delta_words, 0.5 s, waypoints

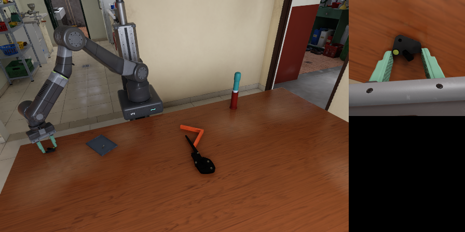R -669 686 802, 0 100 1, -67 1 -75, 47. Base. Camera 703, -2 55 84, 100 4 0

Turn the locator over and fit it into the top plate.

R right 7 up 15 near 3 tipaway 0 close 2 B500500500
